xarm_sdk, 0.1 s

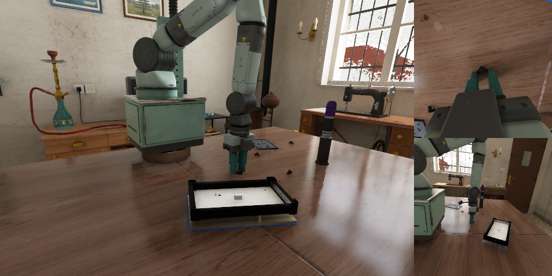R 278 142 12, 0 0 -100, -4 -100 0, 25. Camera 793 -322 307, -81 53 -27, 54 84 2
arm.set_servo_cartesian([277.9, 141.7, 12.1, -179.8, 0.1, -2.1])
arm.set_gripper_position(228)

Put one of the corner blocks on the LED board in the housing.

arm.set_servo_cartesian([277.9, 141.7, 18.1, -179.8, 0.1, -2.1])
arm.set_gripper_position(200)
